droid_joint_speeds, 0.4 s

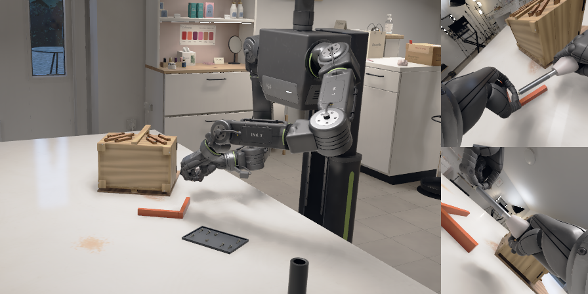R joints -10 3 -50 102 -86 -72 81, 406 -38 70, 64 -29 -71, 68 -23 70, 0, tips 14 41 101, 18 46 104, 4 29 98, -11 39 103, -23 39 90. L joints 51 48 -77 111 51 -46 35, 457 77 94, -13 -18 -97, -81 59 0, 0, tips 14 -35 90, 16 -45 91, 6 -37 53, -9 -36 47, -19 -35 43. Torso joints 746. Base. Camera 1152 1484 622, -47 -84 -26, -88 48 4

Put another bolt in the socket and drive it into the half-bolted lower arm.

[0.03, -0.04, 0.00, -0.05, 0.00, 0.00, 0.00, 1.00, 0.000, 0.000, 0.000, 0.000, 0.000, 0.000, 0.000, 0.000, 0.000, 0.000, 0.000, 0.000, 0.000, 0.000, 0.000, 0.00, 0.00, 0.00, 0.00, 0.00, 0.00, 0.00, 0.99, 0.002, 0.002, 0.003, 0.000, 0.000, 0.000, 0.000, 0.000, 0.000, 0.000, 0.000, 0.000, 0.000, 0.000, 0.000, 0.000, 0.000, 0.000, 0.000]
